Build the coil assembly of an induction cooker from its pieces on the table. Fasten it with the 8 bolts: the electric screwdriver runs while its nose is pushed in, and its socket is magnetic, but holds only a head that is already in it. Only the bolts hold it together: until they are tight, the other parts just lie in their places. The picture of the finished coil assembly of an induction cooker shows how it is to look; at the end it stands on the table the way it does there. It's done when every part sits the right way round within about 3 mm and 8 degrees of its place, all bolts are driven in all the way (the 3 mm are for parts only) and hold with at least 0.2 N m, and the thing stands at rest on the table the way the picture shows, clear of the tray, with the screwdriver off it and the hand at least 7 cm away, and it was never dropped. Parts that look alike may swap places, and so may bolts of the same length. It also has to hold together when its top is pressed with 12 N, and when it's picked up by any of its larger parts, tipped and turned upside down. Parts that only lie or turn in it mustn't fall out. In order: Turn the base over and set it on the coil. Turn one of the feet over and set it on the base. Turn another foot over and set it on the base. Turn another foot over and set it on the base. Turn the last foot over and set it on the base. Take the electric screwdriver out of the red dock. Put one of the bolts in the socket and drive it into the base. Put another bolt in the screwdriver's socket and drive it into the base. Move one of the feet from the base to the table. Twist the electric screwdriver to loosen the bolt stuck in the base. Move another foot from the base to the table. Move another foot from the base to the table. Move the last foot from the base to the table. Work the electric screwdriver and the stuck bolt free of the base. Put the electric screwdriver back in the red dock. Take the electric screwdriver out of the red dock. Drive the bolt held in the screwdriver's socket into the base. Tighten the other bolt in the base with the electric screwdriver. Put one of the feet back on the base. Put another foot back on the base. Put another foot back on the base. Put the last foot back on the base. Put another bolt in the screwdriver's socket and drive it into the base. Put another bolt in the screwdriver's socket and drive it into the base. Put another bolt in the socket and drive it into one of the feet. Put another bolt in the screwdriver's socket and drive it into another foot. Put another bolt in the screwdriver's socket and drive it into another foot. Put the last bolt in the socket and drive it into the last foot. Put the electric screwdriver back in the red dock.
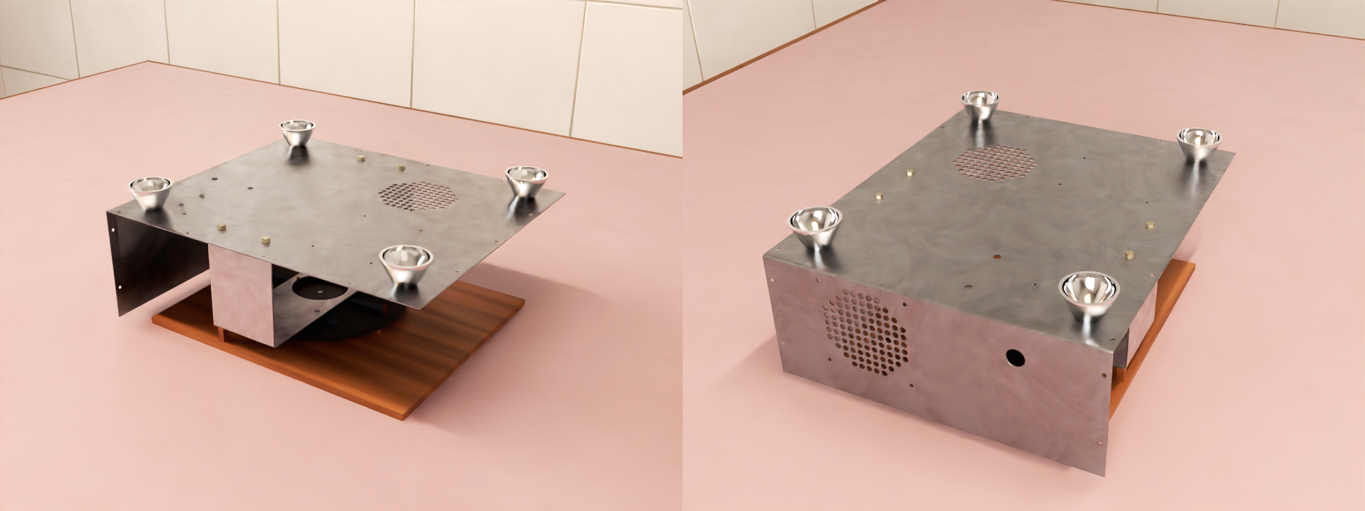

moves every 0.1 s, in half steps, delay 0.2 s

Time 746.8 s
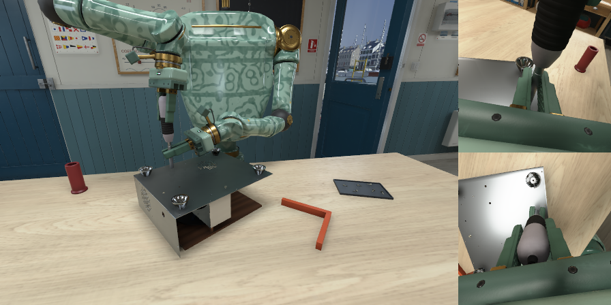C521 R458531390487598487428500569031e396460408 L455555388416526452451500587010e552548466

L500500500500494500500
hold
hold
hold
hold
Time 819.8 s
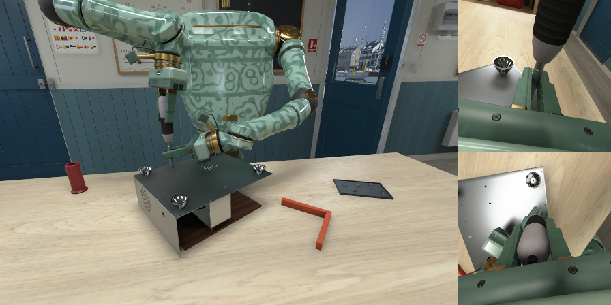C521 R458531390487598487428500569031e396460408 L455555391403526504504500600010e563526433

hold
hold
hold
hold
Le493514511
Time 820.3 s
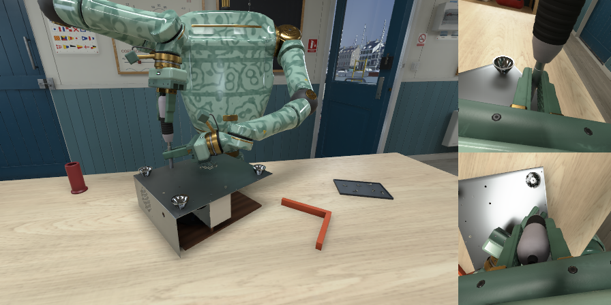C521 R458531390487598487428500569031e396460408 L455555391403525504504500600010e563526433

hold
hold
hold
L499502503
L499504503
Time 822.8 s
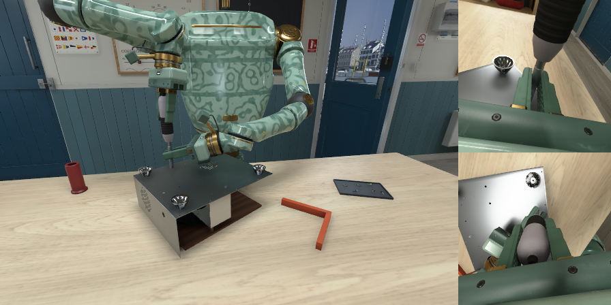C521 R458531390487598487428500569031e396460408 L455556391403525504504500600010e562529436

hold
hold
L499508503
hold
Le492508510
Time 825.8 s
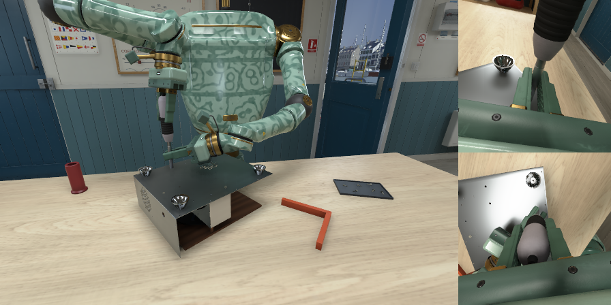C521 R458531390487598487428500569031e396460408 L455556391403525504504500600010e561530437

hold
L499508503
hold
L499510503
hold
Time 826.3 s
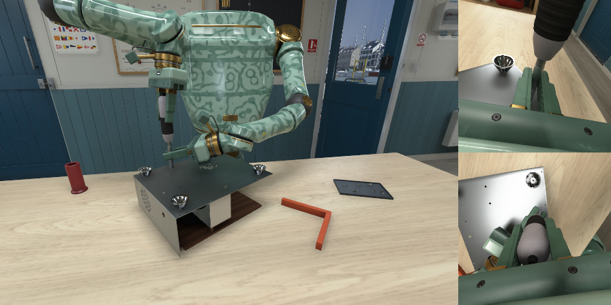C521 R458531390487598487428500569031e396460408 L455556391403525504504500600010e561530437

hold
hold
hold
hold
hold
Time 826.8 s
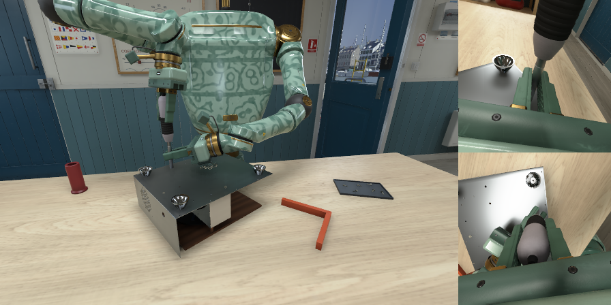C521 R458531390487598487428500569031e396460408 L455556391403525504504500600010e560530437

Le492508507
hold
hold
hold
hold
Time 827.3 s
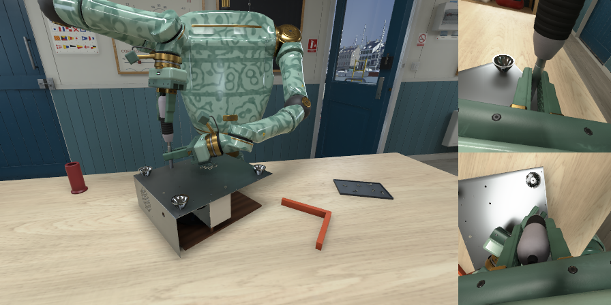C521 R458531390487598487428500569031e396460408 L455556391403525504504500600010e560531438

hold
hold
hold
hold
hold
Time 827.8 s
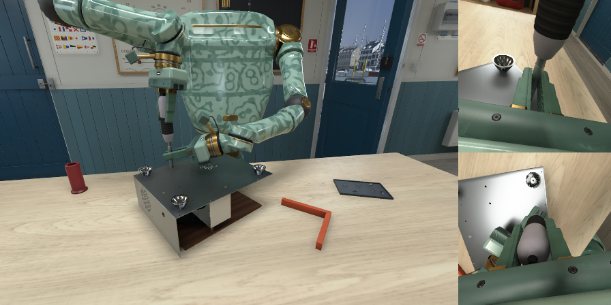C521 R458531390487598487428500569031e396460408 L455557391403525504504500600010e560531438

L499510503
L499512503
hold
hold
hold
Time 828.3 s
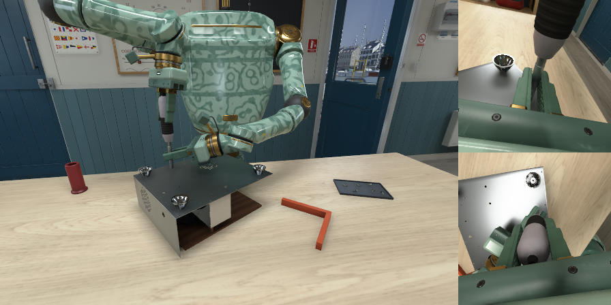C521 R458531390487598487428500569031e396460408 L455557391403525504504500600010e560532438

hold
hold
hold
hold
Le494506506
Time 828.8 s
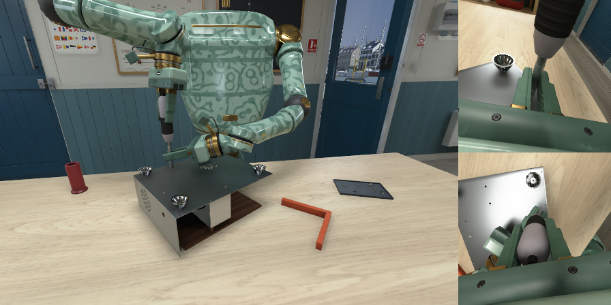C521 R458531390487598487428500569031e396460408 L455557391403525504504500600010e560532438

hold
hold
hold
hold
hold
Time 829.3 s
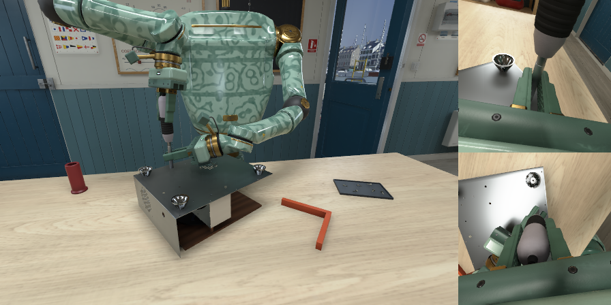C521 R458531390487598487428500569031e396460408 L455557391403525504504500600010e559532439

hold
hold
hold
hold
hold
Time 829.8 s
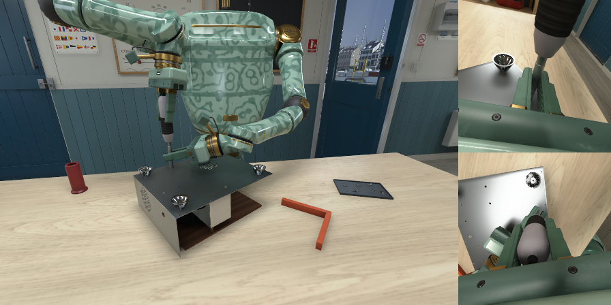C521 R458531390487598487428500569031e396460408 L455557391403525504504500600010e559532439

hold
hold
hold
hold
hold
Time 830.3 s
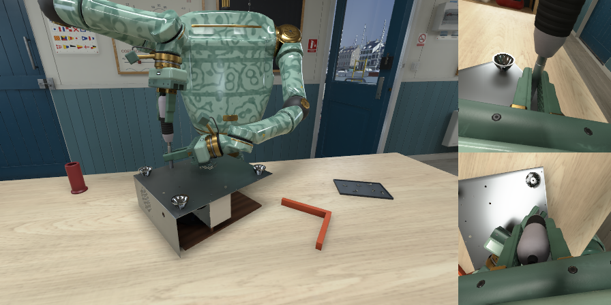C521 R458531390487598487428500569031e396460408 L455557391403525504504500600010e559532439

hold
hold
hold
hold
hold
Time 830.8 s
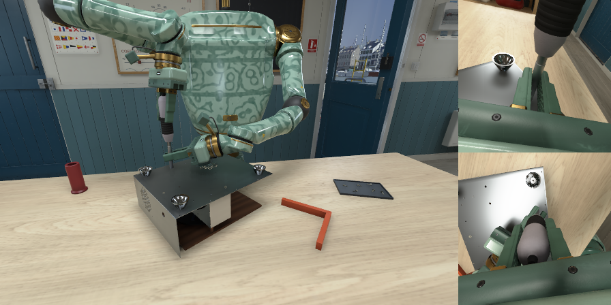C521 R458531390487598487428500569031e396460408 L455557391403525504504500600010e559532439

hold
hold
hold
hold
hold
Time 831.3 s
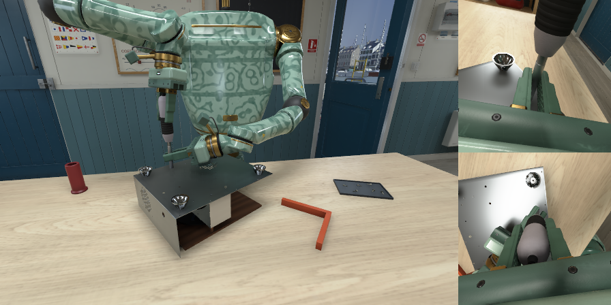C521 R458531390487598487428500569031e396460408 L455557391403525504504500600010e559532439

hold
hold
hold
hold
hold
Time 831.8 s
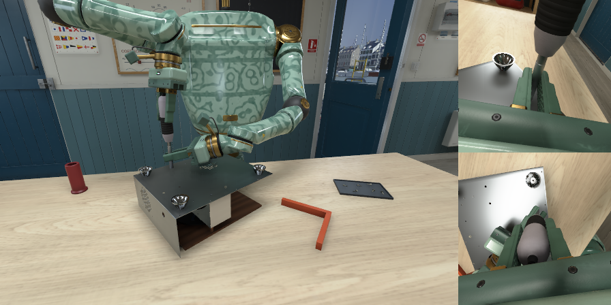C521 R458531390487598487428500569031e396460408 L455557391403525504504500600010e559532439

hold
hold
hold
hold
hold
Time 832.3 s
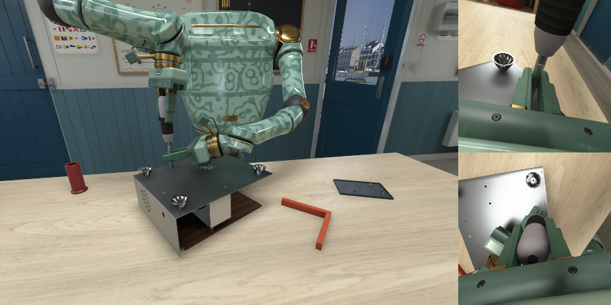C521 R458531390487598487428500569031e396460408 L455557391403525504504500600010e559532439

hold
hold
hold
hold
hold
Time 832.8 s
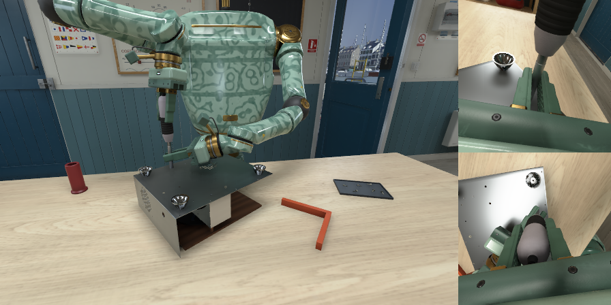C521 R458531390487598487428500569031e396460408 L455557391403525504504500600010e559532439

hold
hold
hold
L501504502500500500518
hold
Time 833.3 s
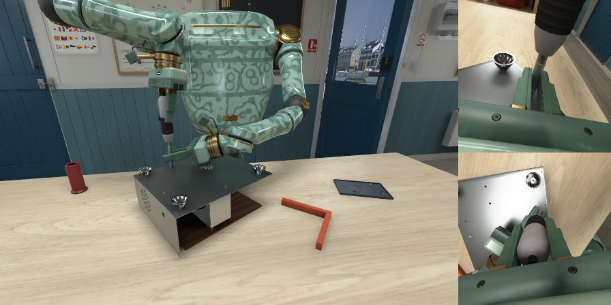C521 R458531390487598487428500569031e396460408 L455558391403525504504500600010e559532439

hold
hold
hold
hold
hold
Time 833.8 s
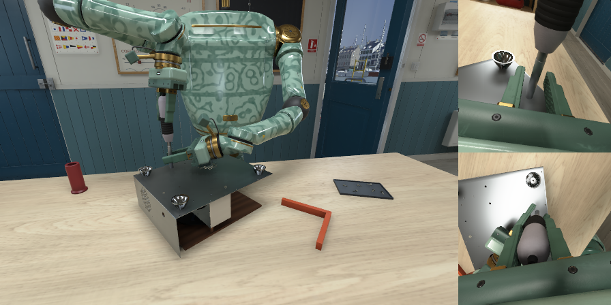C521 R458531390487598487428500569031e396460408 L455558391403525504504500600028e559533439

hold
hold
hold
hold
hold
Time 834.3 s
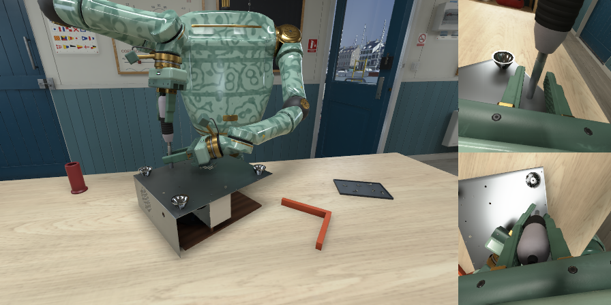C521 R458531390487598487428500569031e396460408 L455558391403525504504500600028e559532439

hold
hold
hold
hold
hold
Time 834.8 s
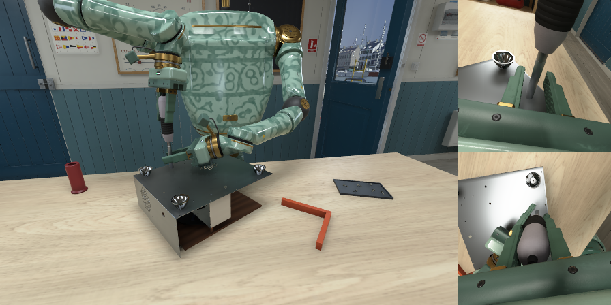C521 R458531390487598487428500569031e396460408 L455558391403525504504500600028e559532439

hold
hold
hold
hold
hold
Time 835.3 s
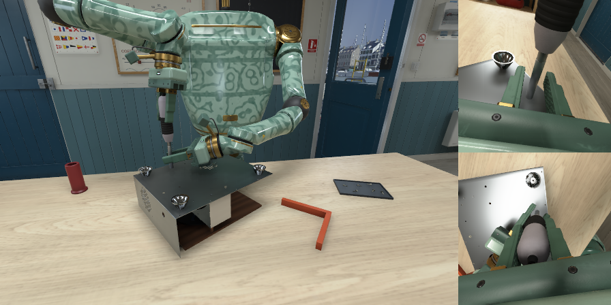C521 R458531390487598487428500569031e396460408 L455558391403525504504500600028e559532439

hold
hold
hold
hold
L500496500
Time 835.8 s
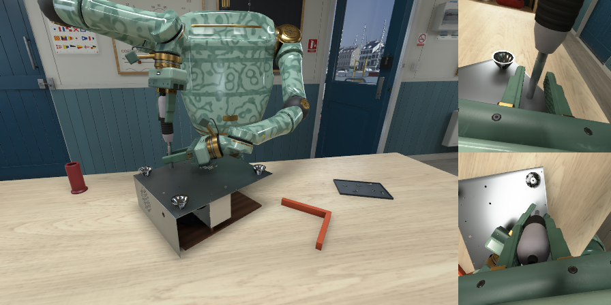C521 R458531390487598487428500569031e396460408 L455558391403525504504500600028e559532439

L503490498
L506486499
L507486500
L505490501
L503496501
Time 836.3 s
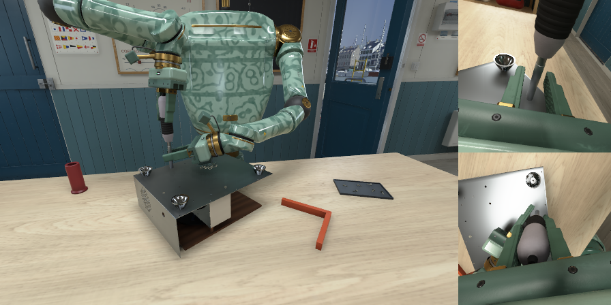C521 R458531390487598487428500569031e396460408 L457555391403525504504500600028e561532439

L500498500
hold
hold
hold
hold
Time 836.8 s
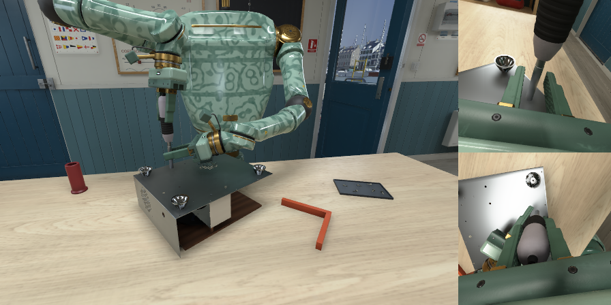C521 R458531390487598487428500569031e396460408 L457555390403525504504500600028e561532438

hold
hold
hold
hold
hold
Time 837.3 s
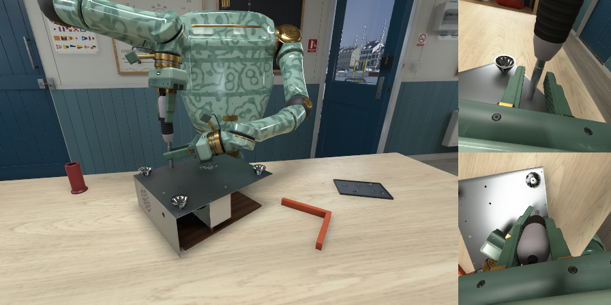C521 R458531390487598487428500569031e396460408 L457555390403525504504500600028e561532438

hold
hold
hold
hold
hold
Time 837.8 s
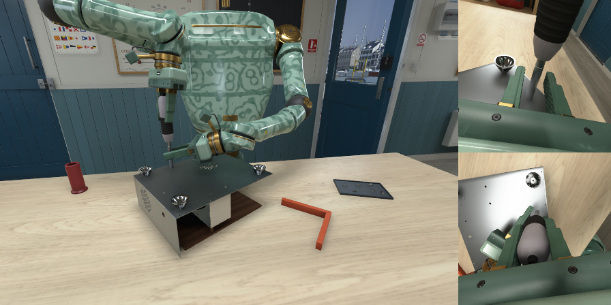C521 R458531390487598487428500569031e396460408 L457555390403525504504500600028e561532438

hold
hold
hold
hold
hold
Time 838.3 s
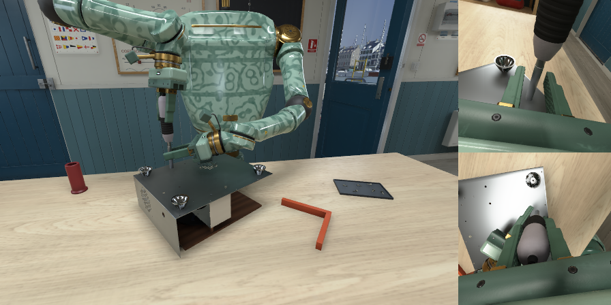C521 R458531390487598487428500569031e396460408 L457555390403525504504500600028e561532438

hold
hold
hold
hold
hold
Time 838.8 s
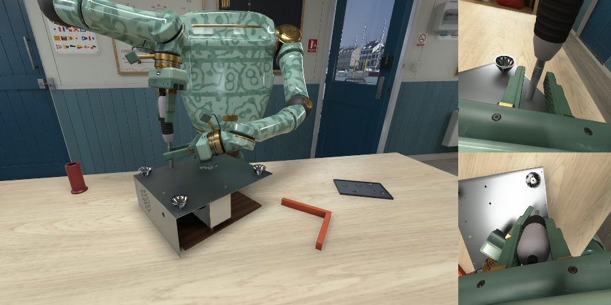C521 R458531390487598487428500569031e396460408 L457555390403525504504500600028e561532438

hold
hold
hold
hold
hold
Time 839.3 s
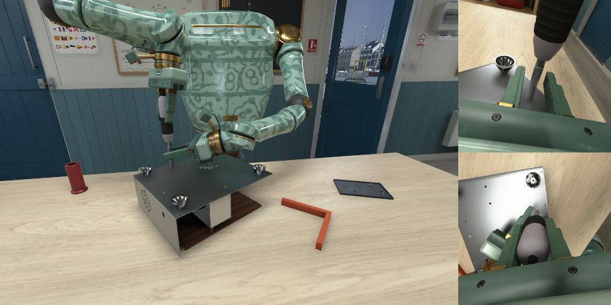C521 R458531390487598487428500569031e396460408 L457555390403525504504500600028e561532438

hold
hold
hold
hold
hold
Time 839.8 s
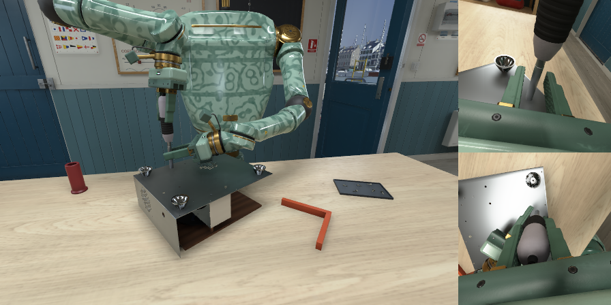C521 R458531390487598487428500569031e396460408 L457555390403525504504500600028e561532438

R500498500498522501500
R499498503498568501500
R498498504498602501500
R499498505500614500500
R499498505498616501500
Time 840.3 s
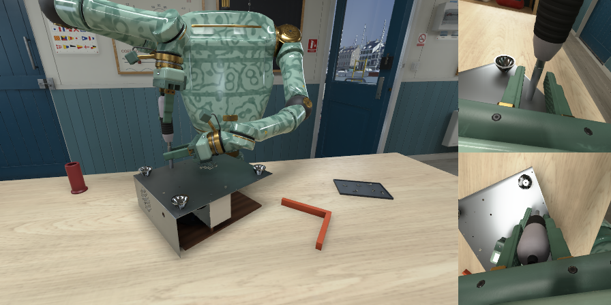C521 R458531390483598494465500594031e398462406 L457555390403525504504500600028e561532438

R500498507498616501500
R500498504500592500500
R501498502501546502500
hold
hold
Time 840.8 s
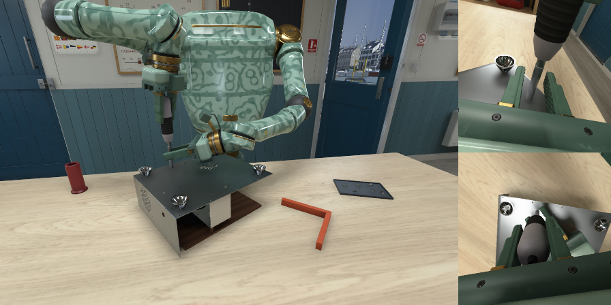C521 R458531391484598509550500587031e398468405 L457555390403525504504500600028e561532438

R499498503500500500500
hold
hold
hold
hold
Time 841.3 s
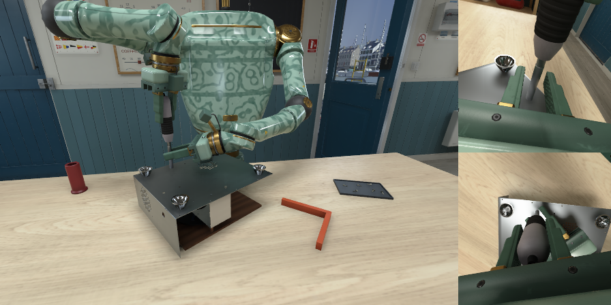C521 R458531391484598509550500587031e398468406 L457555390403525504504500600028e561532438

hold
hold
R500496500501500502500
hold
hold
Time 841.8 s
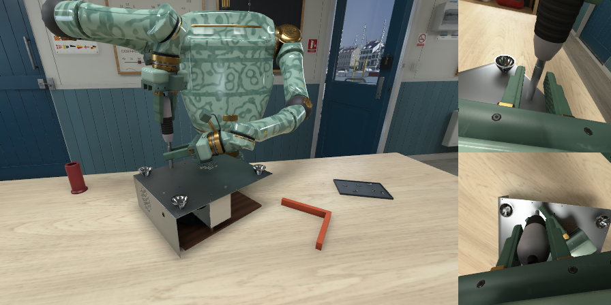C521 R458531391484598509550500587031e398468405 L457555390403525504504500600028e561532438

hold
hold
hold
hold
hold
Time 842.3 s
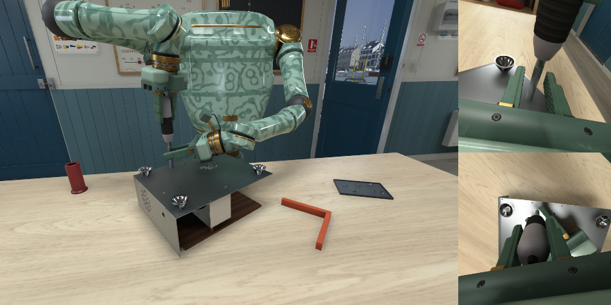C521 R458531391484598509550500587031e398468405 L457555390403525504504500600028e561532438

hold
hold
hold
hold
hold
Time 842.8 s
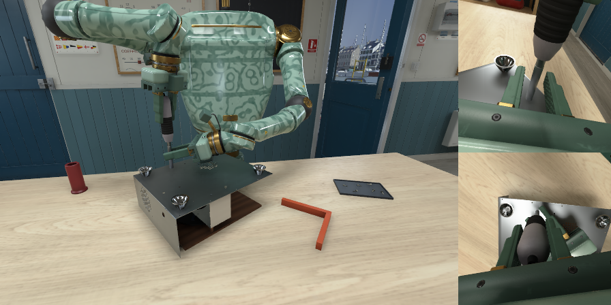C521 R458531391484598509550500587031e398468406 L457555390403525504504500600028e561532438

hold
hold
hold
hold
hold
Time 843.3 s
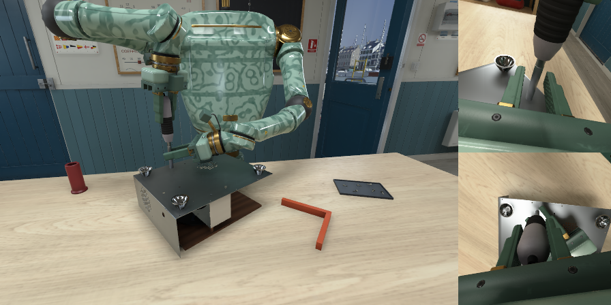C521 R458531391484598509550500587031e398468405 L457555390403525504504500600028e561532438

hold
hold
hold
hold
hold
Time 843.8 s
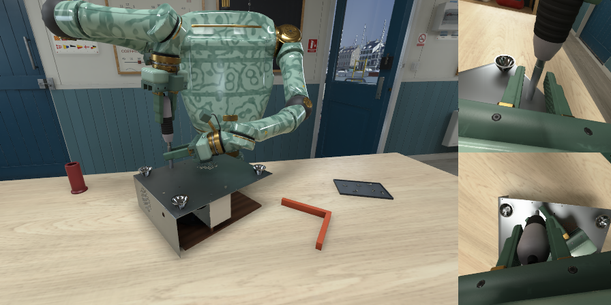C521 R458531391484598509550500587031e398468406 L457555390403525504504500600028e561532438

R501500502
R501504502
R499510503
R498512501
hold
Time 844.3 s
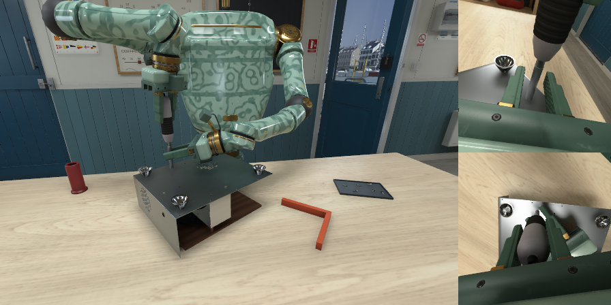C521 R458532391484598509550500587031e398469405 L457555391403525504504500600028e561532438

hold
hold
R501508502
hold
hold
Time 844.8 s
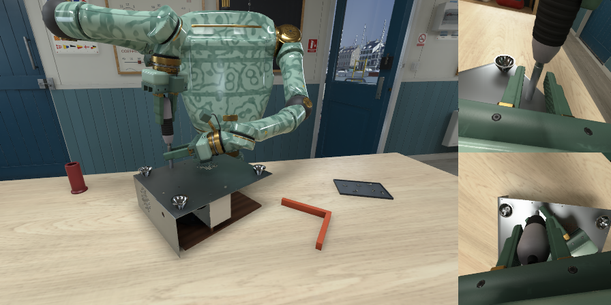C521 R458532391484598509550500587031e398469405 L457555391403525504504500600028e561532438

R498508501
hold
hold
hold
hold
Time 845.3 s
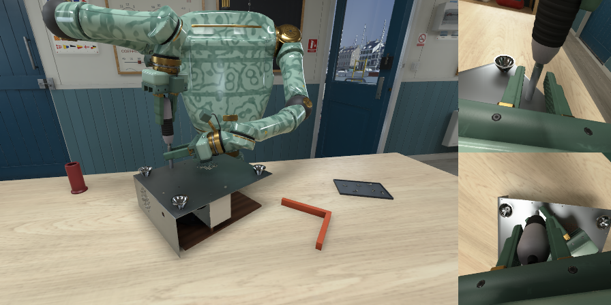C521 R458532391484598509550500587031e398469405 L457555391403525504504500600028e561532438

R498510501
hold
hold
hold
hold
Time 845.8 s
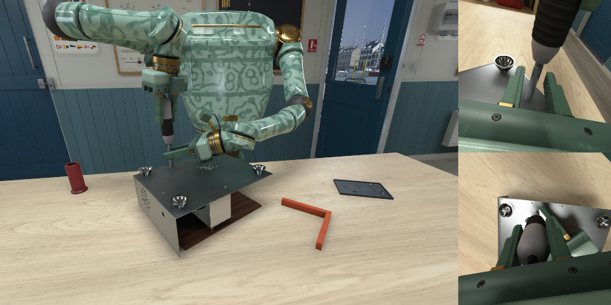C521 R458532391484598509550500587031e398469405 L457555391403525504504500600028e561532438

hold
hold
hold
hold
hold
